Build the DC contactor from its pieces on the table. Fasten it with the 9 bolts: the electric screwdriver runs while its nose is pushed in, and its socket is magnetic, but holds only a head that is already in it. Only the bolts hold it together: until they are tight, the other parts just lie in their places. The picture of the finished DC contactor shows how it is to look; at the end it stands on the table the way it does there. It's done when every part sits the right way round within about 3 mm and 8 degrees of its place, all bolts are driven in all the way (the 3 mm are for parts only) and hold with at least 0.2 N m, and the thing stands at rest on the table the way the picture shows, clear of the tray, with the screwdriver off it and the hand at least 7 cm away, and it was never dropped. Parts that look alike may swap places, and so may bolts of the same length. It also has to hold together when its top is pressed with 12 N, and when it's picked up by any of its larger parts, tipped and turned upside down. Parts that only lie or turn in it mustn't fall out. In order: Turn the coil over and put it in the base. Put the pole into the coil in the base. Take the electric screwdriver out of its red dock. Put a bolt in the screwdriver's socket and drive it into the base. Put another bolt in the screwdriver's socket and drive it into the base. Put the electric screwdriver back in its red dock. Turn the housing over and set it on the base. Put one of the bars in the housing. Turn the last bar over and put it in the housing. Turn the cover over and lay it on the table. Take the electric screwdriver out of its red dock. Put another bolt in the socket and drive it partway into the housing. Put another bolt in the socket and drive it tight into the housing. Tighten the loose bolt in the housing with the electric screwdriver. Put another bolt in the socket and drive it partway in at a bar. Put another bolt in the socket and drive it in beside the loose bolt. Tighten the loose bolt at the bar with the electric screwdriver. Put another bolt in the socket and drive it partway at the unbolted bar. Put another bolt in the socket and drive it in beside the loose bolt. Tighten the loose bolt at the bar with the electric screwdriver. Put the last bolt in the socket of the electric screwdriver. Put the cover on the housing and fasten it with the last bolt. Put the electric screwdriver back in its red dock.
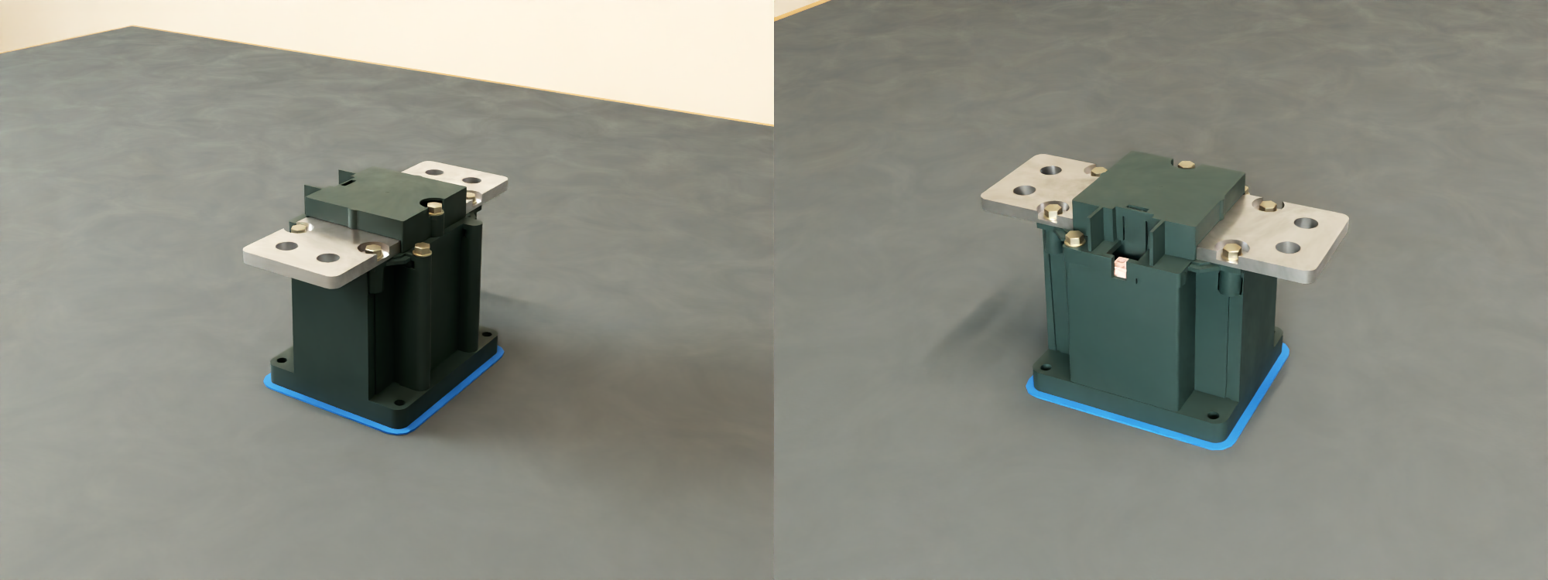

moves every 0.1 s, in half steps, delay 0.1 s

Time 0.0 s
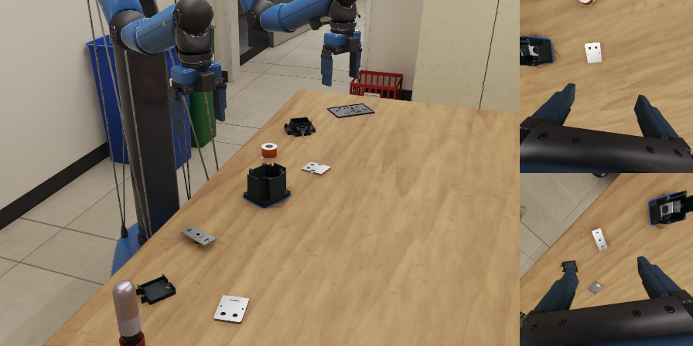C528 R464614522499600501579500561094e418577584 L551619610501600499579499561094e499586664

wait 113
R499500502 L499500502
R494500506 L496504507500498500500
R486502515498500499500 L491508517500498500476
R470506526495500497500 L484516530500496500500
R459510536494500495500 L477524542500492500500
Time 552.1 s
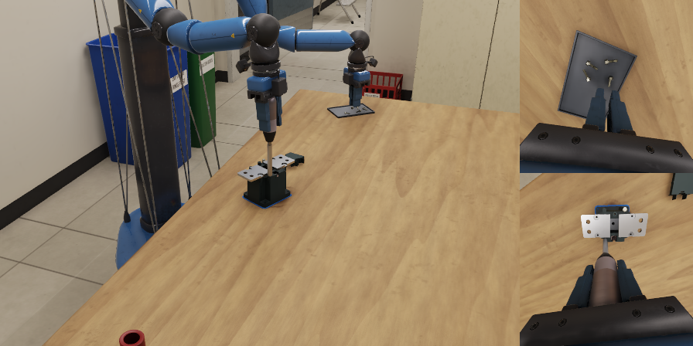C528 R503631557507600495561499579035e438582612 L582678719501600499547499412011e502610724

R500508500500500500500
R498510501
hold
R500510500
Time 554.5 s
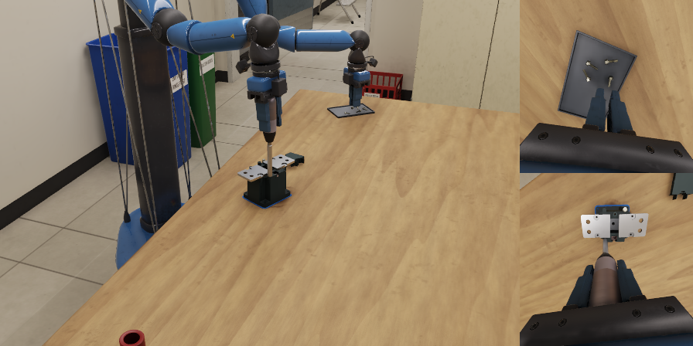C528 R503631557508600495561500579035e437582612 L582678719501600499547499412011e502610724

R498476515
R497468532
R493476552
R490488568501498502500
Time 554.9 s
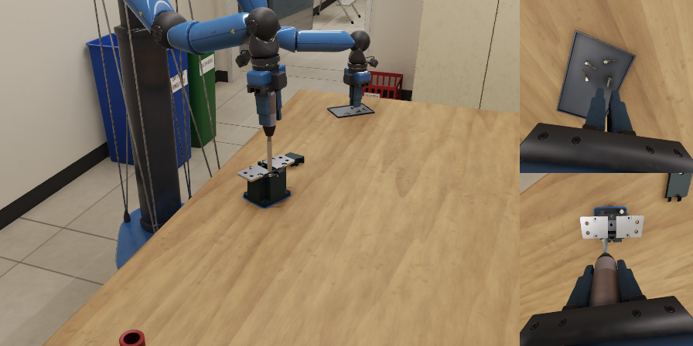C528 R503627560508600495561499579035e437584614 L582678718501600500547499412011e502610724

R490496568
R490502562501500502500
R491506547
R494504527
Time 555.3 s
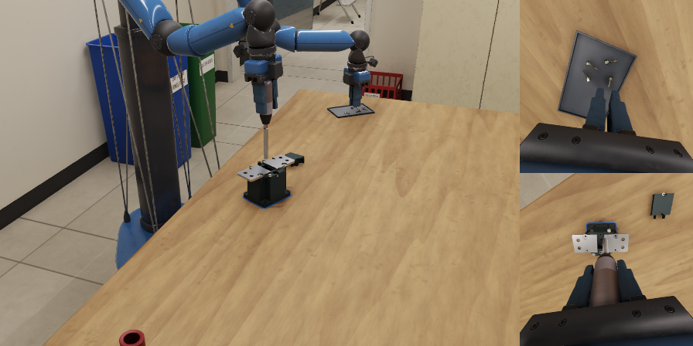C528 R501626575507600494561500579035e434592622 L582678719501600499547499412011e502610724

R496500514
hold
hold
hold
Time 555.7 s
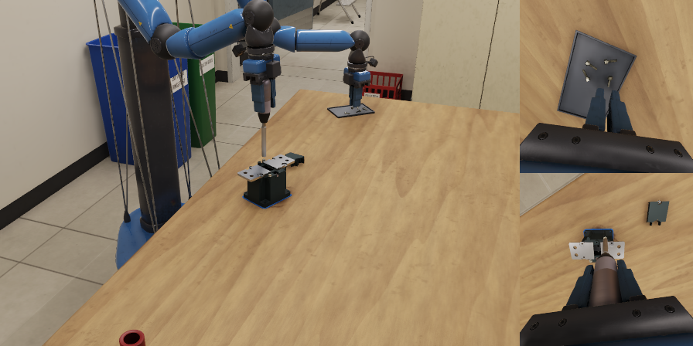C528 R500627579506600495561500579035e433594625 L582678718501600500547499412011e502610724

hold
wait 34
R498502501
R498506501
R499508502
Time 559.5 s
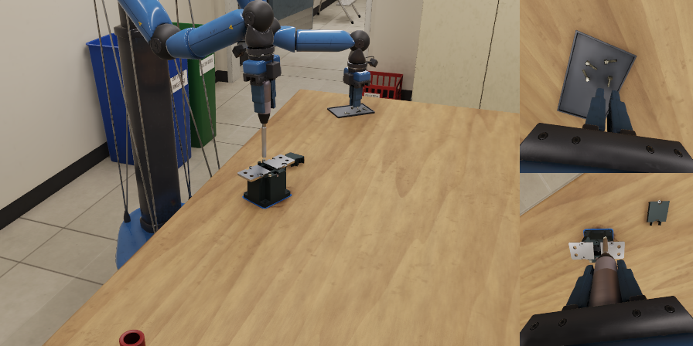C528 R500628579506600495561500579035e432595625 L582678718501600500547499412011e502610724

R499506502
R499506502
R500506500
R500506500
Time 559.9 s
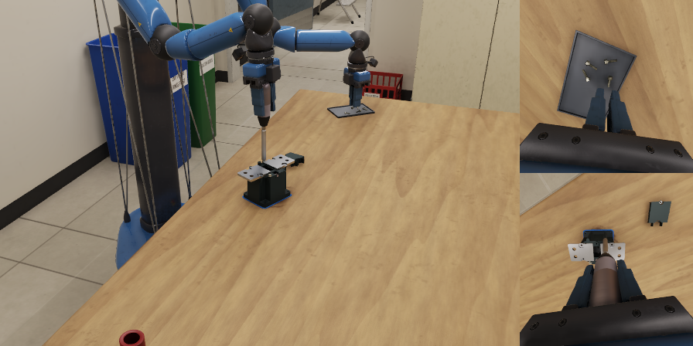C528 R500630579506600495561500579035e432595625 L582678718501600500547499412011e502610724

R500510500
R500512500
R500512500
R500512500
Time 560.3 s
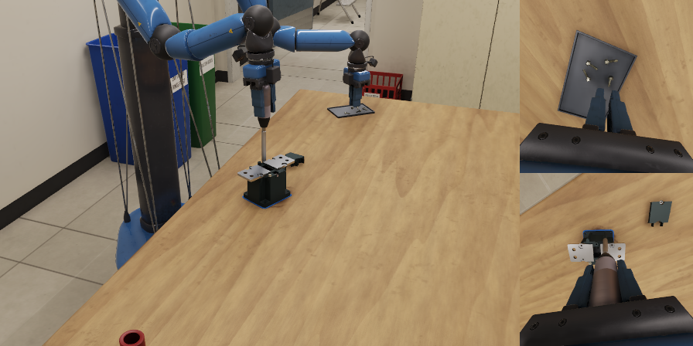C528 R500631579506600495561500579035e432595625 L582678719501600499547499412011e502609724

R501510502
hold
R500510500
R500510500
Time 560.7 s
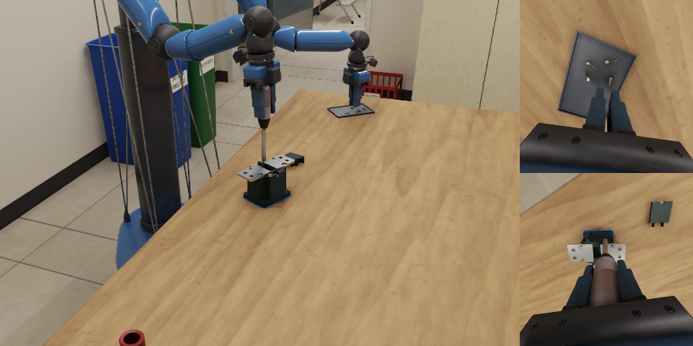C528 R500631579506600494561501579035e432595625 L582678719501600499547499412011e502609724

R498510501
hold
hold
R500510500
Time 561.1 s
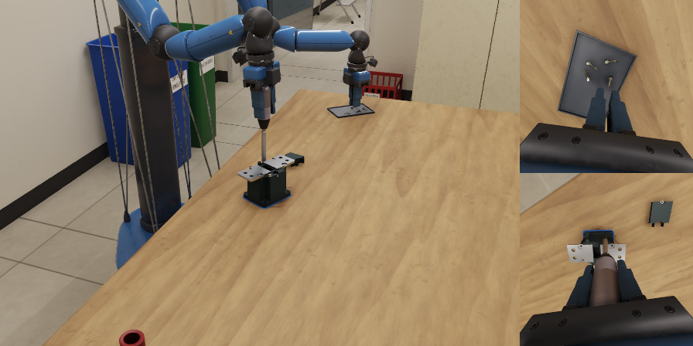C528 R500632579506600494561501579035e432595625 L582678719501600499547499412011e502610724

hold
R500510500
hold
hold
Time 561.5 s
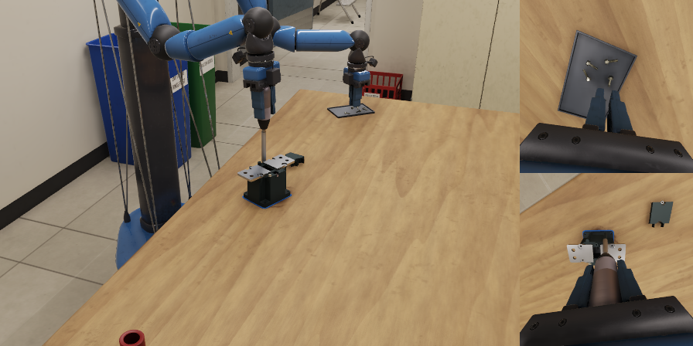C528 R500632579506600494560501580035e432595625 L582678719501600499547499412011e502610724

hold
hold
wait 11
R500504500
R500498500
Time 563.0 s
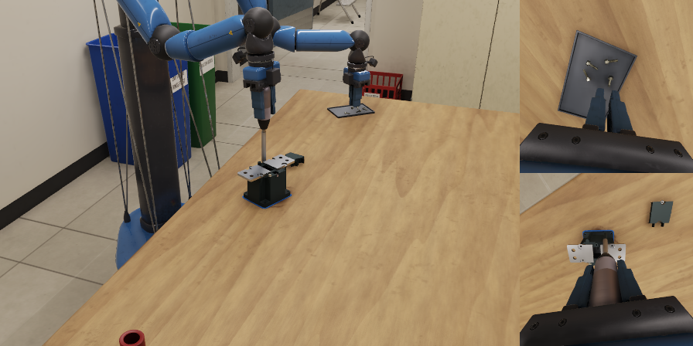C528 R500632579506600494561501579035e432595625 L582678719501600499547499412011e502610724

R500488500
R500476500
R500470500
R498472501
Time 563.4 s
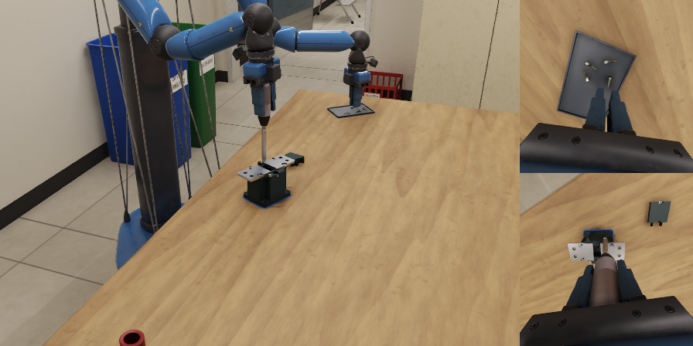C528 R500628579506600495561500579035e432595625 L582678718501600500547499412011e502610724

R499484502
hold
hold
hold
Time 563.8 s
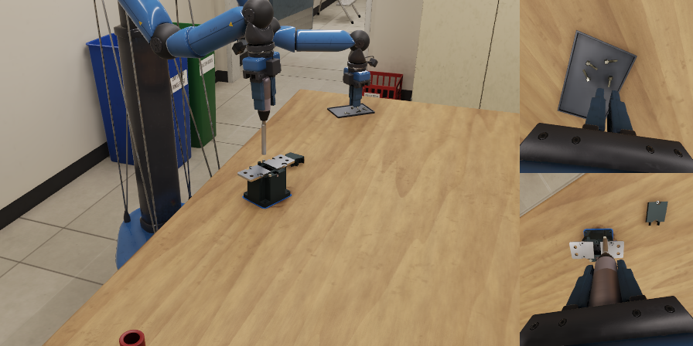C528 R500626579507600495561500579035e433594625 L582678719501600500547499412011e502610724

hold
hold
hold
hold
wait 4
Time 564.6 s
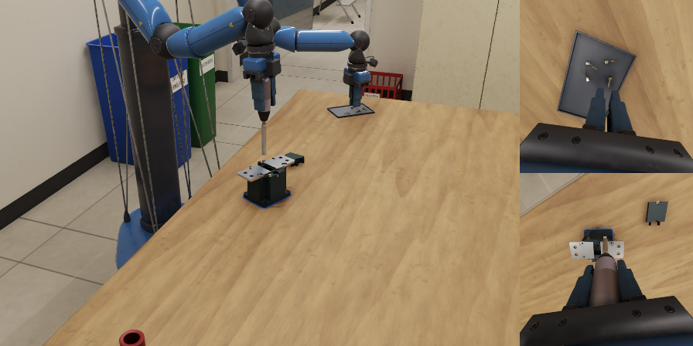C528 R500626579507600495561500579035e433594625 L582678718501600500547499412011e502610724

R498496501
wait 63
L500502500497500505500
L501504502495498510500
L502508501490496516500
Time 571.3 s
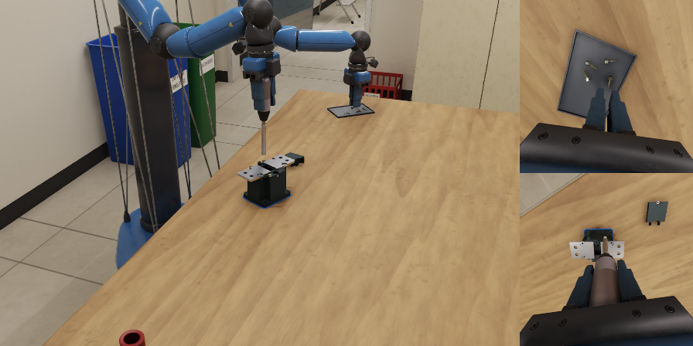C528 R500626579507600495561500579035e433594625 L582679718497600498548499412011e505608725

L506512500486496523500
L507514502486498523500
L505512503489498520500
L502512501493498512500
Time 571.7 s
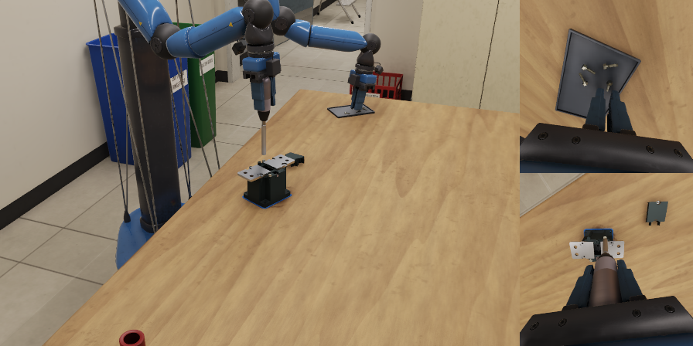C528 R500626579506600495561500579035e433594625 L583682719480597488550500413011e518601726

L500510500497498505500
L498508501
hold
L500500500
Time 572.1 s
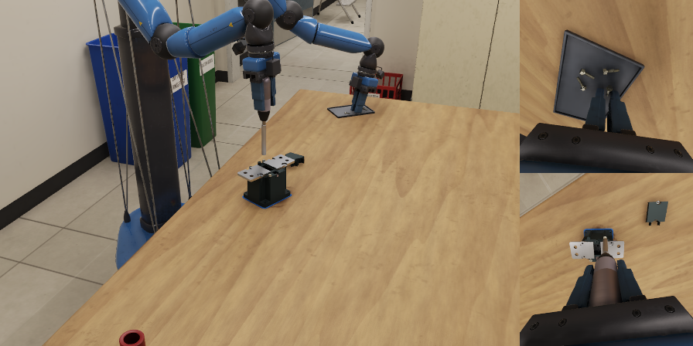C528 R500626579506600495561500579035e433594625 L583684719478597487551500414011e521598727

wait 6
L500500500500500500497
hold
hold
hold
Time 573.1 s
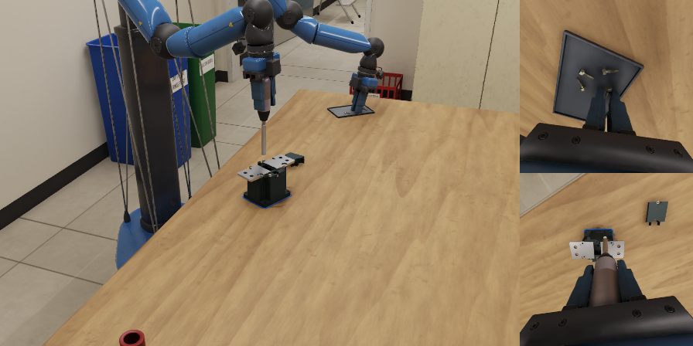C528 R500626579506600495561500579035e433594625 L584684719478597487551500414006e522598727

hold
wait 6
L501500502501500498500
L502500501502500493500
L503500503505500490500
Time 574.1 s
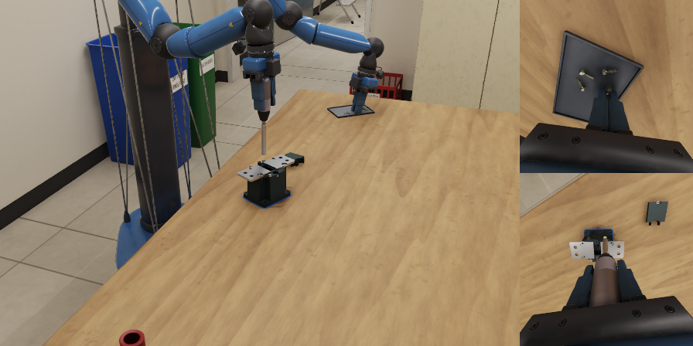C528 R500626579506600495561500579035e433594625 L584684719481597488551499414005e520599726

L501502504509500487500
L503502503511500482500
L501502502511500480500
L501502502511500480500
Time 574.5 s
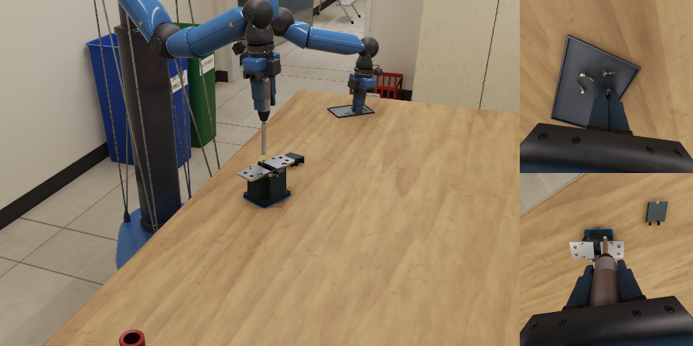C528 R500626579506600495561500579035e433594625 L585684719491599494551499414005e514603725

L501502502510500484500
L500500500506500492500
L498500499
hold
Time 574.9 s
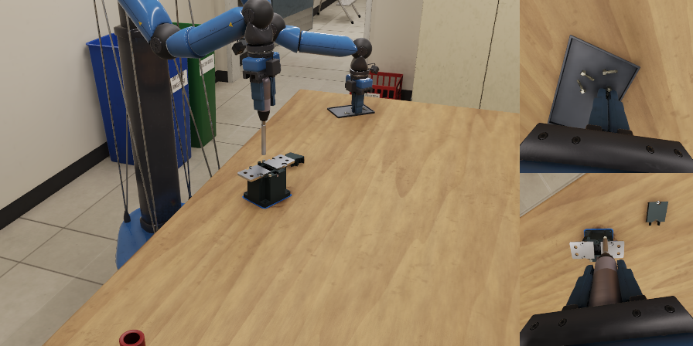C528 R500626579506600495561500579035e433594625 L584685719500600500551500414005e506608724

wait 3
L500498500500500500497
hold
hold
L499500502500500500508
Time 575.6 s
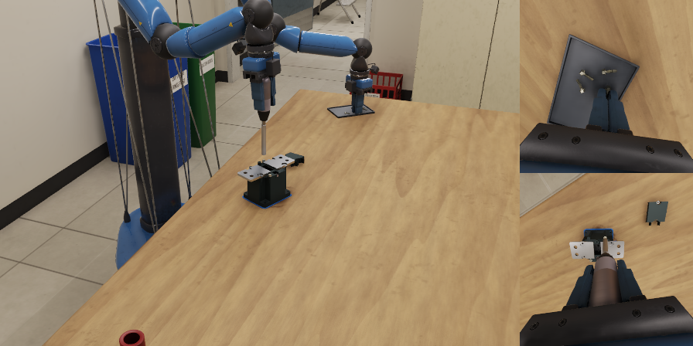C528 R500626579506600495561500579035e433594625 L584685719500600500551500414005e506608724

hold
L498498501500500500497
hold
L500500500
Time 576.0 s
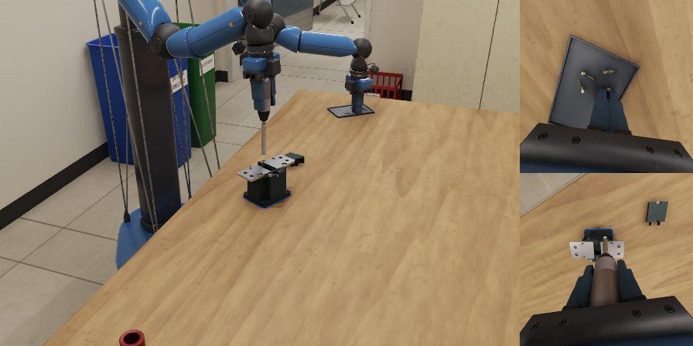C528 R500626579506600495561500579035e433594625 L584685719500600500551500414004e506608724

L500500500500500500508
L500498500500500500508
hold
hold
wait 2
